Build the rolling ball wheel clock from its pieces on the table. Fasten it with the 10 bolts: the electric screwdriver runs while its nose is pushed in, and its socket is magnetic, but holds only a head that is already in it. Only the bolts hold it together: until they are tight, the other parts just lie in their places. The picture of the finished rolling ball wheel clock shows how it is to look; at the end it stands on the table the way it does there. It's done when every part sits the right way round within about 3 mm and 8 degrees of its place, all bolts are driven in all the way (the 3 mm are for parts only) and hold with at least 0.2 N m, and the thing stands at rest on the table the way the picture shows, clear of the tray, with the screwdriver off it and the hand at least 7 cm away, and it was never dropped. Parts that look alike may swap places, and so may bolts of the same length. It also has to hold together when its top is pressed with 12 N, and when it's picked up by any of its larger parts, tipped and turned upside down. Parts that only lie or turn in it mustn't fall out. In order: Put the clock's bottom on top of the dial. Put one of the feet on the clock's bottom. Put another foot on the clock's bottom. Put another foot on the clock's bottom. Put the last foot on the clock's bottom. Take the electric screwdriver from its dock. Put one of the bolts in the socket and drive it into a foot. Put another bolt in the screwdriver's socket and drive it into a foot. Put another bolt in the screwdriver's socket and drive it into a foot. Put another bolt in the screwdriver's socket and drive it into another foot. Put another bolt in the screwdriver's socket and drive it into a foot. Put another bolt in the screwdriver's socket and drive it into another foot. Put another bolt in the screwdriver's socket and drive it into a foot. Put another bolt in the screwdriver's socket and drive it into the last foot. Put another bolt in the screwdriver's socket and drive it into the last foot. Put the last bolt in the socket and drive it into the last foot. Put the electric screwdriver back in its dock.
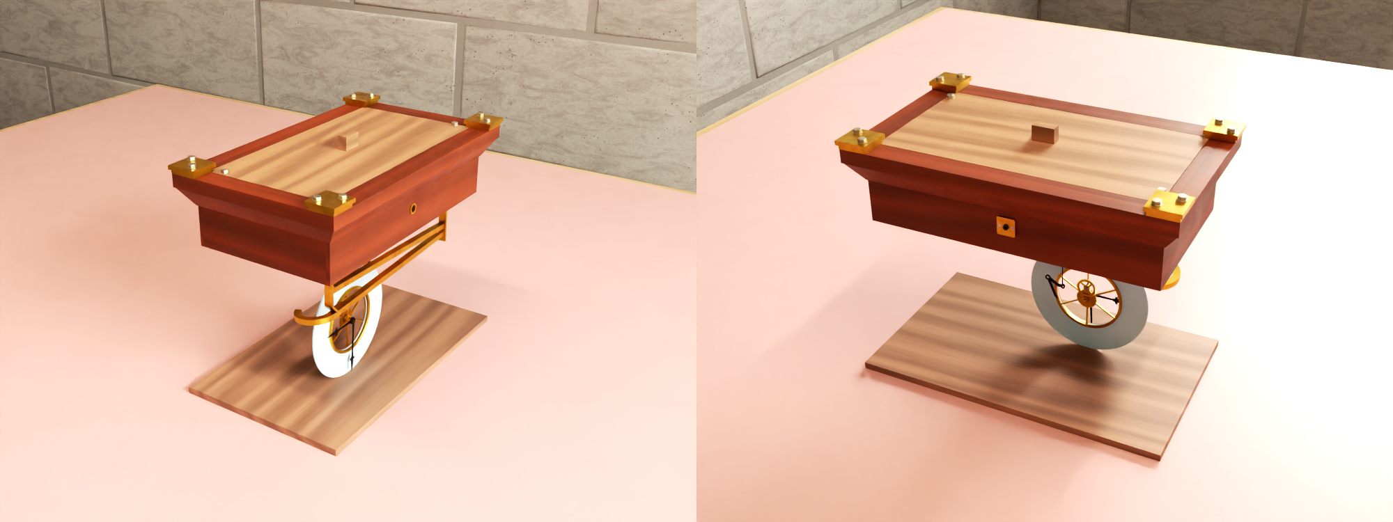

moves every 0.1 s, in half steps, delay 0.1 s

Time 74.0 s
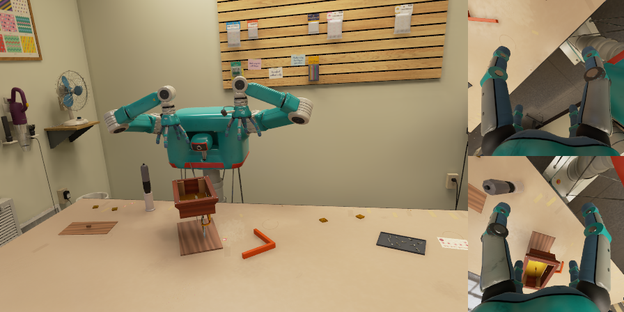C516 R425581615500600500597500477126t500427623i572500623m500572623r428500623e360556629 L505576603500600500403500522126t500573623i573500623m500427623r427500623e569555608

R501498503 L501498503
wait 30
R500496500498500499500
R502498495496500498500
R505502489493502495500
R507506484490502493500e492502503
R510508478486502492500
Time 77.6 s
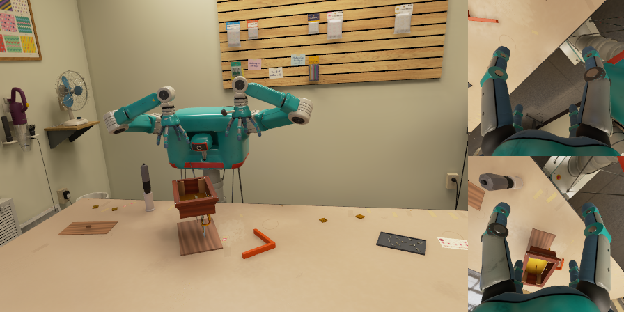C516 R426582612504600495597495476126t500427623i572500623m500572623r428500623e359557629 L505576603500600500403500522126t500573623i573500623m500427623r427500623e569555608

R513510471483502488500e487504505
R512510464480500487500
R512510457474500484500e482506507
R515508452471498483500
R514506447466496483500e478508510
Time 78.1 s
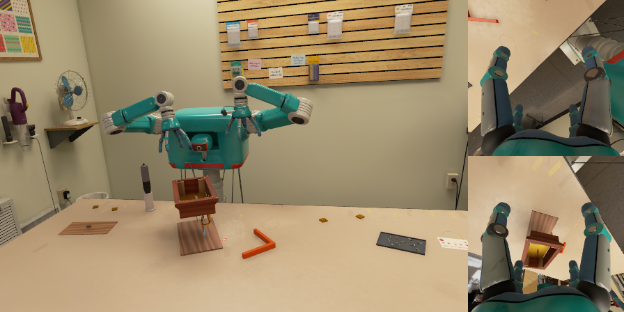C516 R430586600517595474595477479126t500427623i572500623m500572623r428500623e355559630 L505576603500600500403500523126t500573623i573500623m500427623r427500623e569555608

R513504445462494483500e475506511
R513496445459490484500e475508511
R513490447455486482500e472510514 L499496502
R514488449453482483500e471516516
R515476452449480486500e471510516
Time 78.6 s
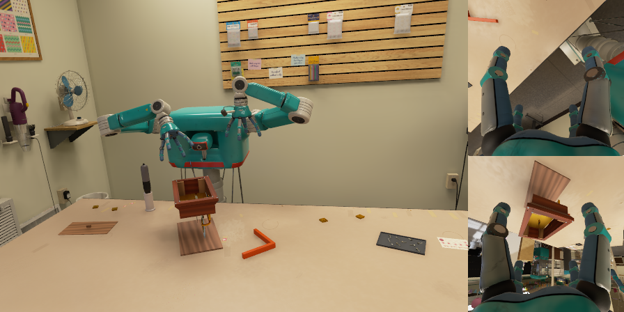C516 R434585584536574443591458503126t500427623i572500623m500572623r428500623e348561634 L505576603500600500403500522126t500573623i573500623m500427623r427500623e569555608

R516472459447476487500e473510517
R517460471444472488500e471506520
R515460480445470491500e472510518 Le500502500
R514446484444468493500e474502519
R515442496443468495500e476496520
